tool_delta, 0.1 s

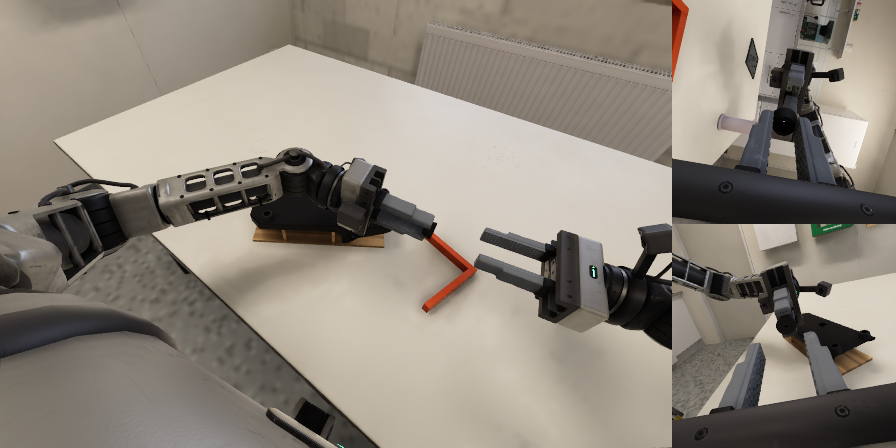R 203 318 222, -89 0 45, 45 0 89, 38. L 122 320 265, 89 10 -45, 6 -99 -10, 21. Base. Head 27 50. Camera 493, 0 77 64, 100 0 0

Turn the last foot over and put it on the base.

R500501460500500500500 L506490456523496516479 B500500500
